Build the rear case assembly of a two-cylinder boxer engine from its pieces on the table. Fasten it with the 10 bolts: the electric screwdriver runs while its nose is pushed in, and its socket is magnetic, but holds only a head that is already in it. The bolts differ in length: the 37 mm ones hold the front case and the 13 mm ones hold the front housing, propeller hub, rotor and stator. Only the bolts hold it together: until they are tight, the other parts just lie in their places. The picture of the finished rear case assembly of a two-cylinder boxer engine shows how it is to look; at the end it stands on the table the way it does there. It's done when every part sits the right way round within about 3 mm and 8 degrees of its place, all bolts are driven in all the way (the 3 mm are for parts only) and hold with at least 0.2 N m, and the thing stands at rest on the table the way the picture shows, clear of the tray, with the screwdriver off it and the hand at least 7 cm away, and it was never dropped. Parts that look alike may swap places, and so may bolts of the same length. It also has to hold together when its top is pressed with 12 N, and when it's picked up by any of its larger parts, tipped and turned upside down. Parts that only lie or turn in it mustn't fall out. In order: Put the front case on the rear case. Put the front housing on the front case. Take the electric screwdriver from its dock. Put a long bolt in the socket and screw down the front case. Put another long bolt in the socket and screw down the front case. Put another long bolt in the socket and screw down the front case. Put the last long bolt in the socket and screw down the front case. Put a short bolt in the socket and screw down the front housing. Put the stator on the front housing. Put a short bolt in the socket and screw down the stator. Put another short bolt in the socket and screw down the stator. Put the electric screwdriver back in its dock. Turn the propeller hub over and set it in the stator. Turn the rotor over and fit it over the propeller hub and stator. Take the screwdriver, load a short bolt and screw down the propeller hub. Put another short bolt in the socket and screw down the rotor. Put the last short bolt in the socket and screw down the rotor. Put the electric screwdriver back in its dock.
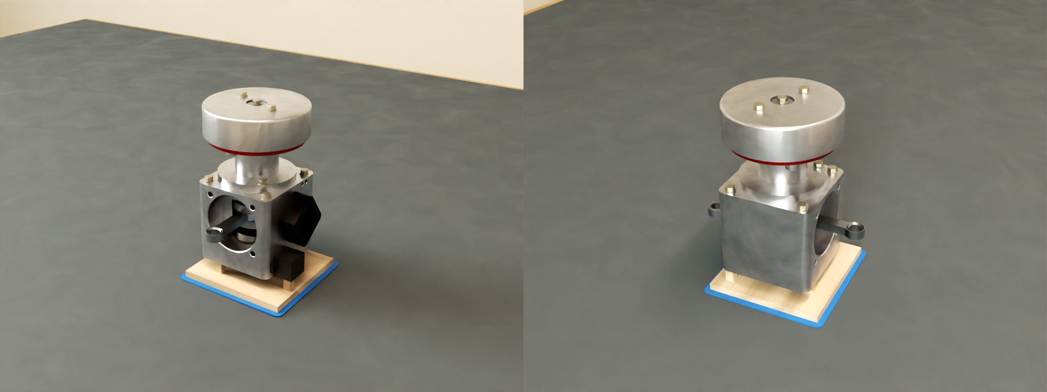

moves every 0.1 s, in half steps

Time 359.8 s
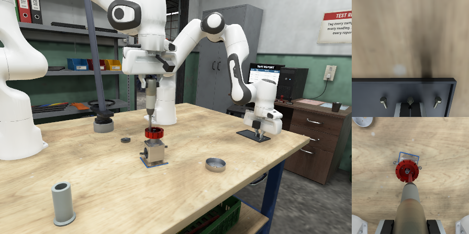C517 R479528428500600500424500434037e368435438 L613598502500600500555500417002e551463549

hold
hold
hold
hold
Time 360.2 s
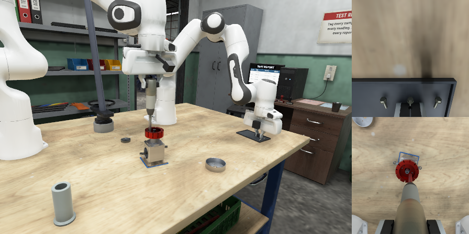C517 R479528428500600500424500434037e368435438 L613598502500600500555500417002e551463549

hold
hold
hold
hold
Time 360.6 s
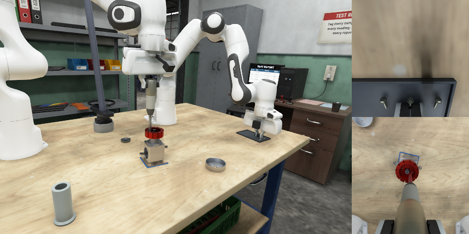C517 R479528428500600500424500434037e368435438 L613598502500600500555500417002e551463549

hold
hold
hold
L500498500
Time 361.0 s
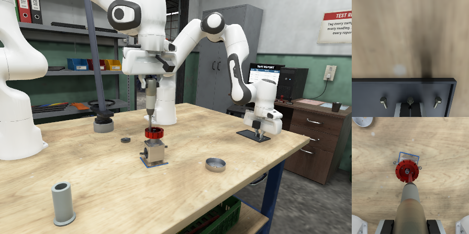C517 R479529428500600500424500434037e368435438 L613598502500600500555500417002e551463549

L500492500
R500506500 L497482499498496501500
L492472498497490504500
L481464494497482506500
